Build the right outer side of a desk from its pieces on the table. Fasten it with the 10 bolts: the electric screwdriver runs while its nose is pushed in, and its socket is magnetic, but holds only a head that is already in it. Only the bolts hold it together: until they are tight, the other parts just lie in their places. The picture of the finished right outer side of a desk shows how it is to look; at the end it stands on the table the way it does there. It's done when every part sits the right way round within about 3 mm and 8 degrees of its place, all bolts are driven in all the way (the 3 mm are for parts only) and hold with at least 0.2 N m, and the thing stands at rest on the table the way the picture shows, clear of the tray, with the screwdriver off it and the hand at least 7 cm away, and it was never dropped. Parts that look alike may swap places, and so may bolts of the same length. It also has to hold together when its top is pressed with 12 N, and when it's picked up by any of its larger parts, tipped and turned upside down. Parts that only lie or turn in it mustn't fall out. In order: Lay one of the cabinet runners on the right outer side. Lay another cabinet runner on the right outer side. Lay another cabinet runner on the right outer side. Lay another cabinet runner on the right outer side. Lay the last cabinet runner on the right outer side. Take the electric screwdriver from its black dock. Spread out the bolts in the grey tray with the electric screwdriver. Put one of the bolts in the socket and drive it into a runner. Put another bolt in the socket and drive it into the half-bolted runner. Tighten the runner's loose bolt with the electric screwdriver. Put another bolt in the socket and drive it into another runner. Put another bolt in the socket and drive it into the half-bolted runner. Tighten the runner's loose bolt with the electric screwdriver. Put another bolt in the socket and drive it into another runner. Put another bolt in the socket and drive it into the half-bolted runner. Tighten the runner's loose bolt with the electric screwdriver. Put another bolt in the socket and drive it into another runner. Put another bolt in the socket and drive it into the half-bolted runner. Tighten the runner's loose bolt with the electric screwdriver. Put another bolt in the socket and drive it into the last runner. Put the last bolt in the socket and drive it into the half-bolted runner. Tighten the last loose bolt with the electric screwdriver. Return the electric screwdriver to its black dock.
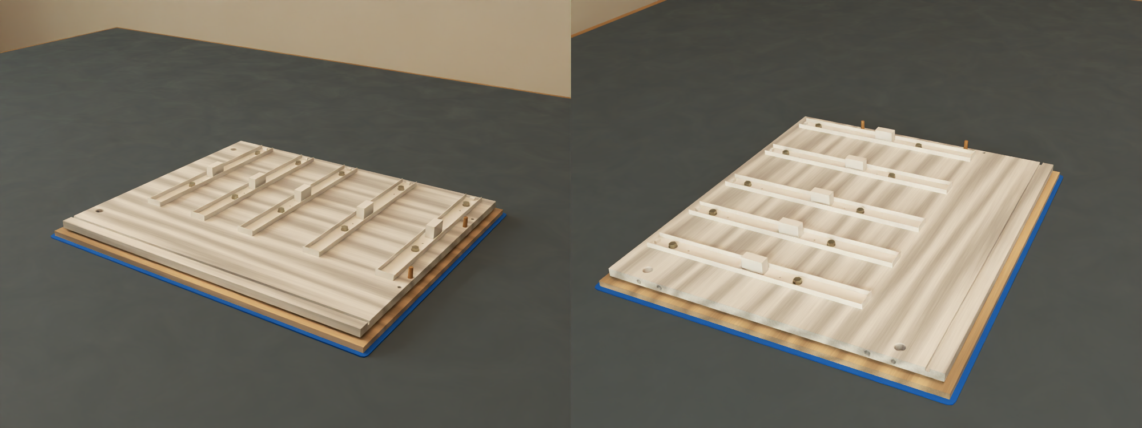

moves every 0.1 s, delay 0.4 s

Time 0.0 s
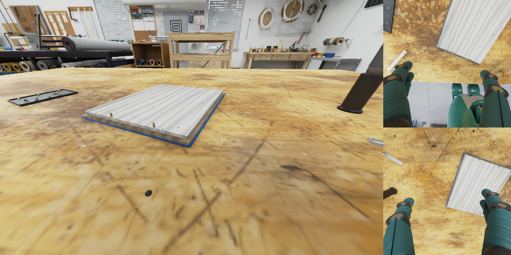C531 R525470318500600500400500505126t500425646i512574647m488574647e589444297 L452470311500600500600500495126t500575645i512426647m488426647e390446287 E504531

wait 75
R500497500 L500497500
R500490499e500491498 L500490499e500491498
R500482499501500500500e500482496 L500483499501500500500e500482497
R500475499e499475494 L500476499e500476495
R500471499501500500500e499470493 L500471499501500500500e501470494
R500468499e498467491 L500468499e501467493
R499463499501500500500e497463488 L500463499501500500500e502463491
R499464499501500500500e495463485 L500464499501500500500e503463489
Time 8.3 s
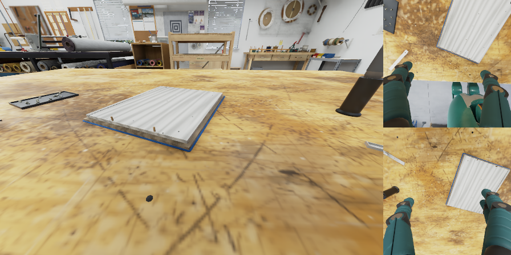C531 R522466319500600501400500506126t500425646i512574647m488574647e586443298 L449466313500600501600500494126t500575645i512426647m488426647e387444289 E504531

R500466499e494465482 L500466499e504465487
R501469499e492469479 L500470499e505469485
R501476500e490476477 L500475500e507474484
R500484501e487484476 L500483501e509482484
R500494502499500500500e486493478 L501493502499500500500e510492486
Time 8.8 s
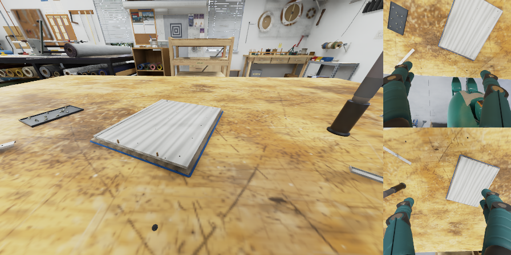C531 R523462317500600502400500505126t500425646i512574647m488574647e585439291 L449462310500600502600500494126t500575645i512426647m488426647e389440282 E504531

R500502504498500500500e487502482 L500502504498500500500e510501490
R501506503498500501500e490506486 L500505504498500500500e508505492
L500504502
R500502500
hold
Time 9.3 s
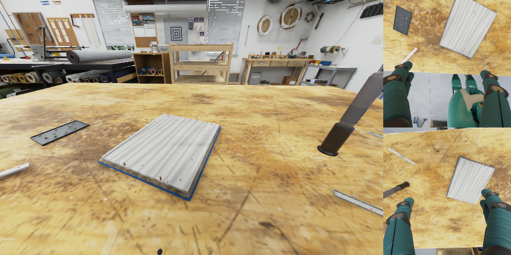C531 R523464319501600501400500506126t500425646i512574647m488574647e582438287 L449464313500600501600500493126t500575645i512426647m488426647e390439281 E504531

hold
hold
L500498498
hold
hold
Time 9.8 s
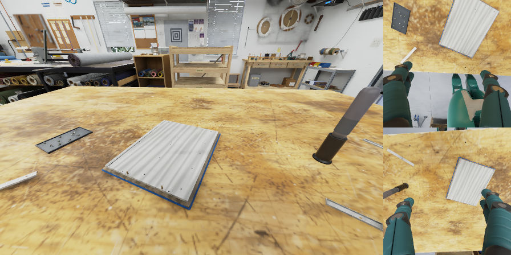C530 R521478317500600499400500506126t500425646i512574647m488574647e578452281 L447478311500600499600500493126t500575645i512426647m488426647e390453276 E504531

hold
hold
hold
hold
hold
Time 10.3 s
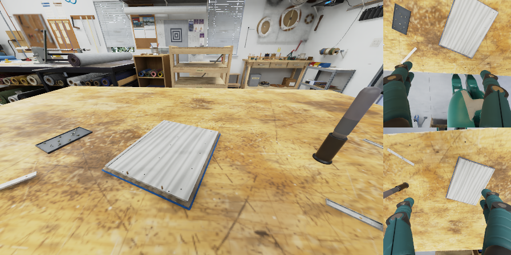C530 R521477317500600500400500506126t500425646i512574647m488574647e578451281 L447478311500600500600500493126t500575645i512426647m488426647e390452276 E504531

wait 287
E501500
E516505
E545514
E579525
E607533
E620537
E614535
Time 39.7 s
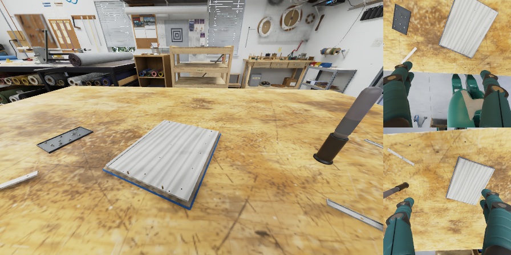C530 R521477317500600500400500507126t500425646i512574647m488574647e578451280 L448477311500600500600500493126t500575645i512426647m488426647e390452277 E504531

E591528
E555517
hold
hold
hold
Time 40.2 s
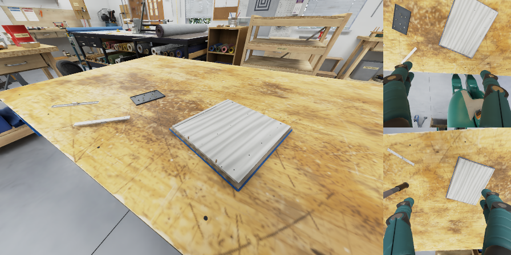C540 R558471293500600500414500550126t500425646i512574647m488574647e593445236 L489471321500600500586500449126t500575645i512426647m488426647e422446316 E534541

hold
hold
hold
hold
hold
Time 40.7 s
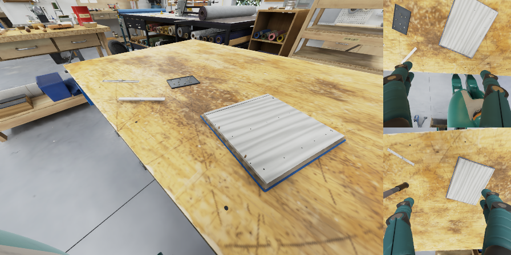C544 R576473281500600500428500570126t500425646i512574647m488574647e596447216 L517473324500600500571500430126t500575645i512426647m488426647e450448335 E545544

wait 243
E494500
E476500
E449500
E418500
E388500
E364500
E347500
E339500
E338500
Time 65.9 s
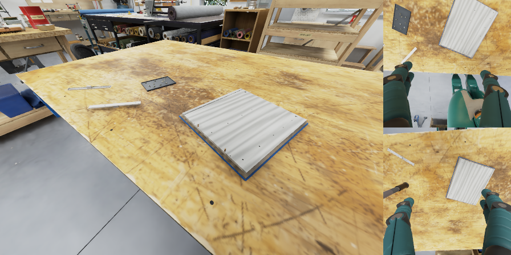C544 R564473293500600500418500557126t500425646i512574647m488574647e595447233 L498473326500600500582500443126t500575645i512426647m488426647e431448326 E532544

E347500
E364500
E389500
E419500
E452500
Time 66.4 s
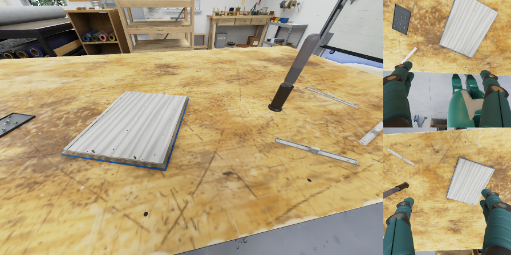C544 R499479318500600500402500481126t500425646i512574647m488574647e564453298 L430479294500600500598500519126t500575645i512426647m488426647e383454246 E485544

hold
hold
hold
hold
hold
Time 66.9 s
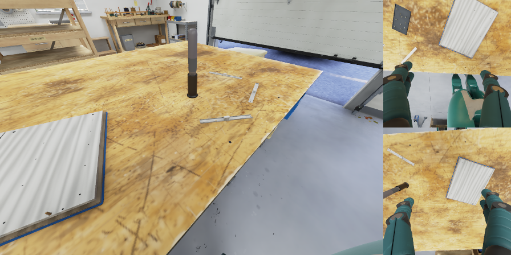C544 R452473304500600500428500430126t500425646i512574647m488574647e517447323 L407473246500600500572500570126t500575645i512426647m488426647e394448180 E456544

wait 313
E504500
E519500
E545501
E576502
E606503
E631503
E650503
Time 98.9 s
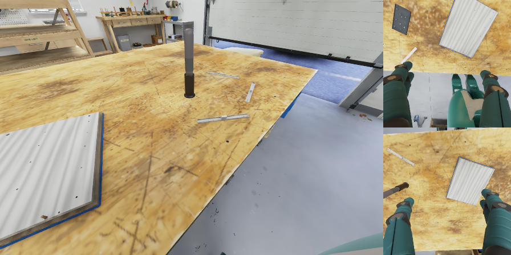C544 R450473303500600500430500429126t500425646i512574647m488574647e515447323 L407473244500600500570500571126t500575645i512426647m488426647e395448178 E456544

E661503
E663504
E656504
E641503
E619502
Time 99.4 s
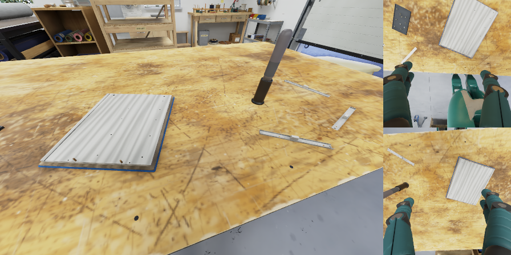C545 R486474318500600500404500471126t500425646i512574647m488574647e552448304 L420474286500600500596500529126t500575645i512426647m488426647e378449234 E488545

E590502
E557501
hold
hold
hold
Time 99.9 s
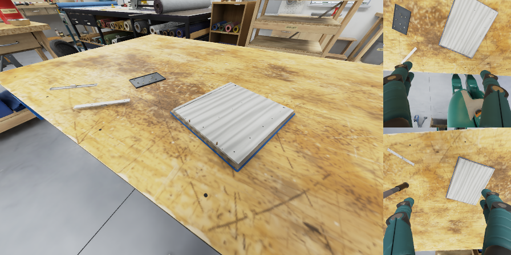C546 R559472294500600500414500552126t500425646i512574647m488574647e594446236 L492472323500600500586500448126t500575645i512426647m488426647e425447319 E534546

hold
hold
hold
hold
hold
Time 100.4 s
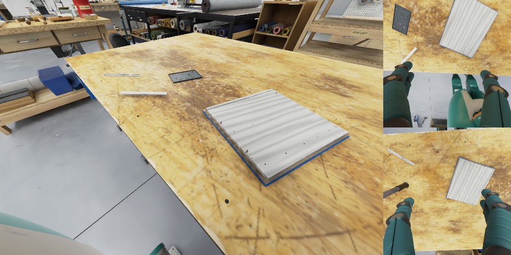C546 R577472280500600500429500571126t500425646i512574647m488574647e596446215 L518473324500600500570500429126t500575645i512426647m488426647e452447337 E546546

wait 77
E497500
E483497
E458493
E427487
E397482
E371477
E351474
E340472
E337471
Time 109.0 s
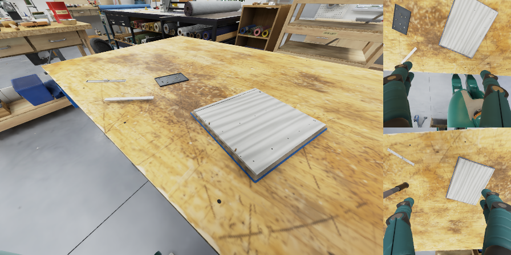C544 R569474282500600500424500565126t500425646i512574647m488574647e593448219 L506475321500600500576500435126t500575645i512426647m488426647e440449328 E538545

E343472
E357475
E378479
E407484
E439489
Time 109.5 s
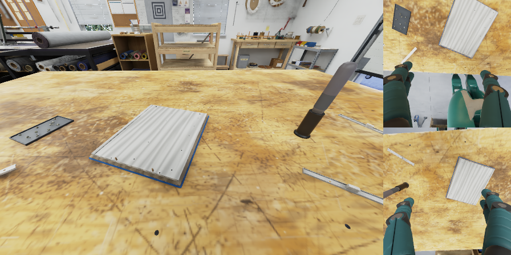C538 R516475318500600500400500497126t500425646i512574647m488574647e577449287 L444475305500600500600500502126t500575645i512426647m488426647e390450266 E493537

hold
hold
hold
hold
hold
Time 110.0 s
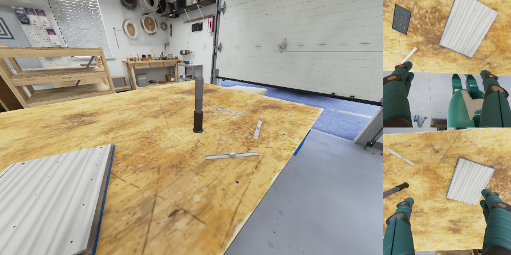C531 R454483307500600500425500434126t500425646i512574647m488574647e519457322 L406484251500600500576500565126t500575645i512426647m488426647e389458186 E458530

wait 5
B505497500
B514490500
B525482500
B535475500
B541470500
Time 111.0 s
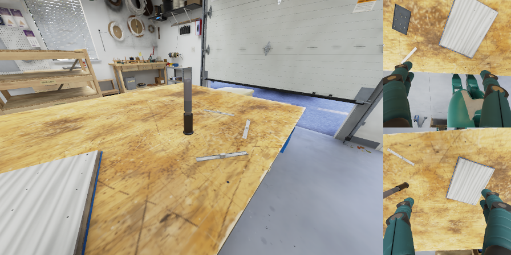C530 R450477304500600500430500429126t500425646i512574647m488574647e515451323 L406478245500600500571500571126t500575645i512426647m488426647e394452179 E455530

B544469500
B543470500
B538473500
B530478500
B520485500
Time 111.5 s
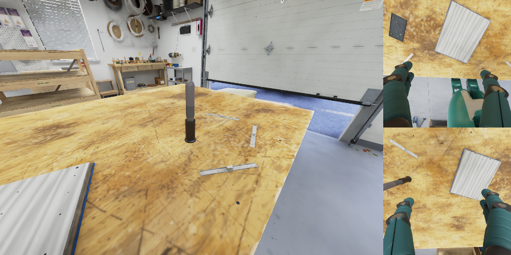C530 R450478305500600500430500429126t500425646i512574647m488574647e515452325 L406479246500600500571500571126t500575645i512426647m488426647e395453180 E455530

B509494500
hold
hold
hold
hold
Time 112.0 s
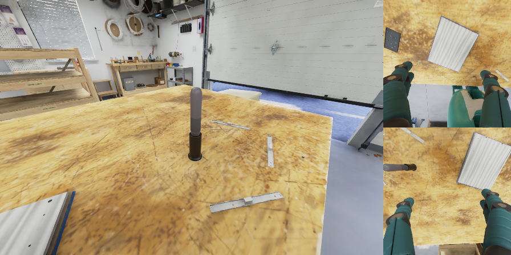C529 R450478304500600499429499429126t500425646i512574647m488574647e515452322 L406478245500600500571500571126t500575645i512426647m488426647e394453178 E455530

hold
hold
hold
hold
hold
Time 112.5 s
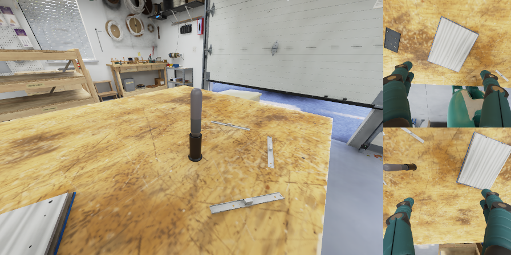C529 R450478303500600500430500429126t500425646i512574647m488574647e515452323 L406478244500600500571500571126t500575645i512426647m488426647e394453178 E455530

hold
hold
hold
hold
hold
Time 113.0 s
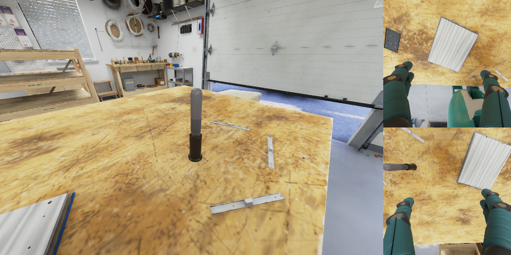C529 R450478303500600500430500429126t500425646i512574647m488574647e515452322 L406478244500600500571500571126t500575645i512426647m488426647e394453178 E455530

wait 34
R498501501500501501500
R496502503500501503500
R493502505500502505500
R491503507501503507500
R489504509501504509500e508501505
R487504511501504510500
R484503513501505512500
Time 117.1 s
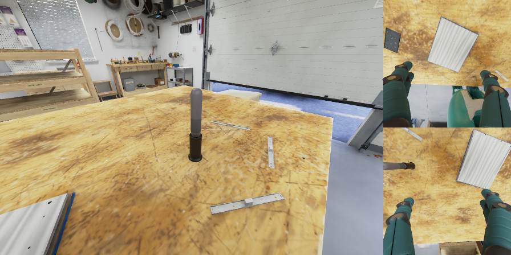C529 R449478304497600500429498430126t500425646i512574647m488574647e515452323 L406478244500600500571500571126t500575645i512426647m488426647e394453178 E455530

R482503515502505513500e511504507
R482501517502505515500
R481499519502505517500e515504508
R480498521503505518500
R480495523504504519500e517504508
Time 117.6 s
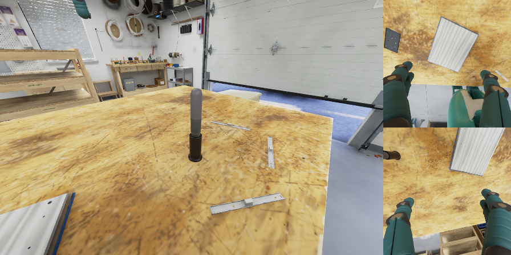C529 R441480309479598502425485436126t500425646i512574647m488574647e518454325 L406478244500600500571500571126t500575645i512426647m488426647e394453178 E455530

R480494524504503521500
R481490524505503522500e521505509
R483486524506502522500
R486482523507501523500e522505507
R488482521507499524500e524506507
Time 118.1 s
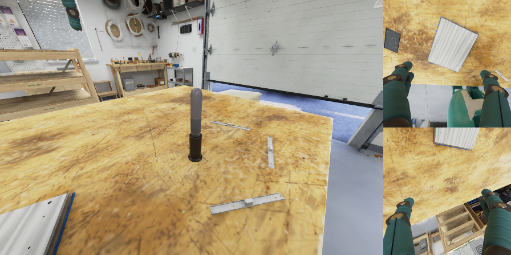C529 R430479321450586510428465441126t500425646i512574647m488574647e526456329 L406478244500600500571500571126t500575645i512426647m488426647e394453178 E455530

R491478519508497524500e526505507
R496477515508495523500e525506506
R500475509509493523500e526506506
R504474503510492523500e527505504
R508477496510490522500e527505504
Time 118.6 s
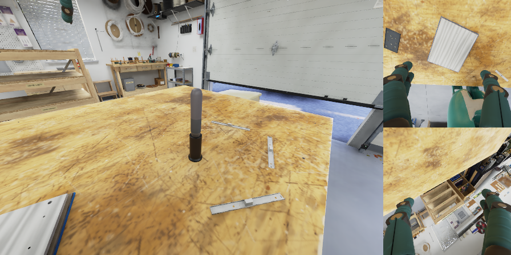C529 R421470333420556519446445436126t500425646i512574647m488574647e537459333 L406478243500600500571500571126t500575645i512426647m488426647e394453177 E455530

R512476490511487521500e527503502
R516481487512485519500e527504502
R520480486515485518500e527501500
R523485489519486516500
R525487494525486514500
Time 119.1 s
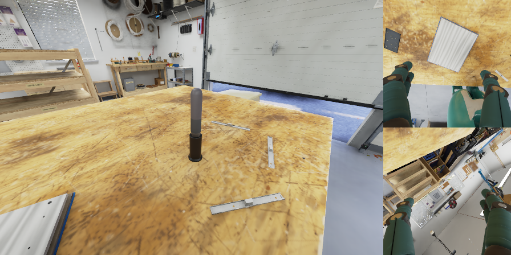C529 R422455335402516512481442421126t500425646i512574647m488574647e551461336 L406478243500600500571500571126t500575645i512426647m488426647e394453177 E455530

R524495502529488510500e520493498
R523503508532490506500
R522515511532491500500e515493497
R524521514532491497500
R527531517531492492500e514492497
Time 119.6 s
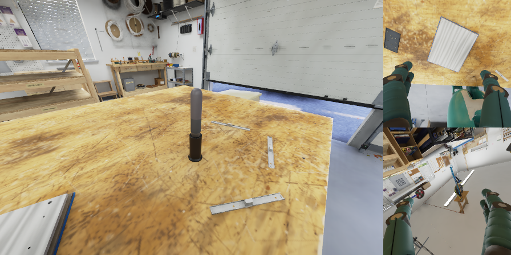C529 R434446329402487486517474405126t500425646i512574647m488574647e564461336 L406478243500600500571500571126t500575645i512426647m488426647e394453177 E455530

R530538521529492488500
R533543525527493484500e513493496
R538543528526494482500
R544548533523495479500
R549549536520496476500e511495496
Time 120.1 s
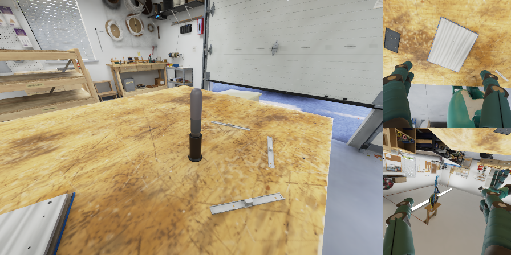C529 R447458336406507467534528410126t500425646i512574647m488574647e573457334 L406479244500600500571500571126t500575645i512426647m488426647e394453178 E455530

R553544538518497475500
R557539538516499475500
R560535537514501474500
R562530536512502474500
R562524533509503475500
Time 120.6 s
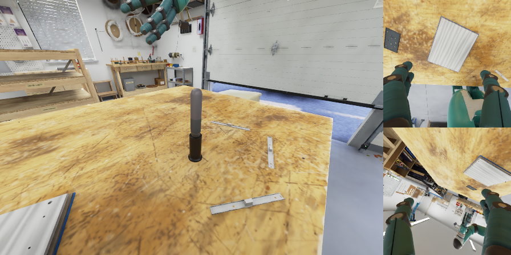C529 R471484353421554470557546432126t500425646i512574647m488574647e580454332 L406479244500600500571500571126t500575645i512426647m488426647e394453178 E455530

R562519530508504477500
R559514526507504478500
R556510522505504480500
R551507519504505482500
R547504516503505483500
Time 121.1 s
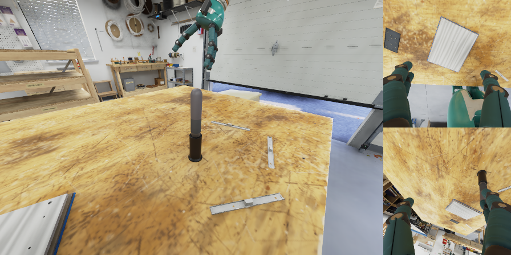C529 R504501373454588487573529438126t500425646i512574647m488574647e586450329 L406478244500600500571500571126t500575645i512426647m488426647e394453177 E455530

R541502512503504485500
R534500509502504488500
R528499507502504490500
R522499505501503493500
R514500503500502495500
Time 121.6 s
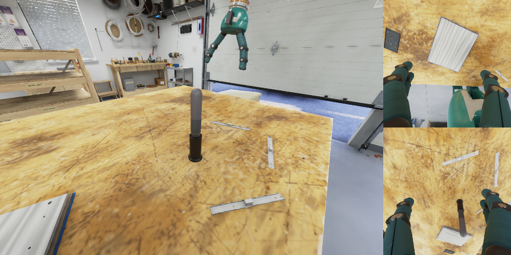C529 R534506384485599497574509434126t500425646i512574647m488574647e589449327 L406478244500600500571500571126t500575645i512426647m488426647e394453177 E455530

R507500501
hold
hold
hold
hold
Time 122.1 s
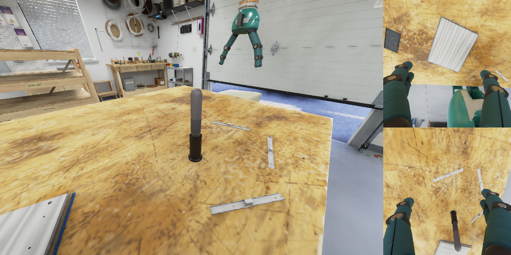C529 R546506387499600499571500430126t500425646i512574647m488574647e591448326 L406478243500600500571500571126t500575645i512426647m488426647e394453177 E455530

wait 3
R500501500t500505500i500495500m500495500
R500504500
R500511500t500509500i500491500m500491500
R500524500t500511500i500489500m500489500
R501536499t500510500i500489500m500489500
R501544499t500507499i500489499m500489499
R501547500t500505500i500489500m500489500
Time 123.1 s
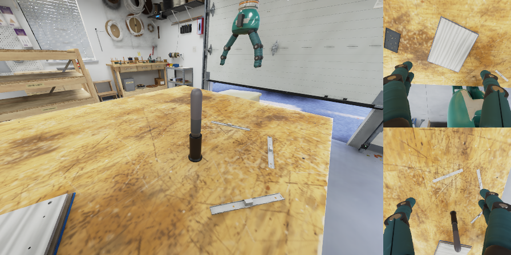C529 R546506387499600499571500430123t500429646i512569647m488569647e591448326 L406478243500600500571500571126t500575645i512426647m488426647e394453177 E455530

R501547501501500500500t500505500i500489500m500489500
R501546501t500507500i500488496m500488496
R501545500t500508500i500488492m500488492
R500545499t500509500i500487485m500487485
R499545498t500509497i500489488m500489488
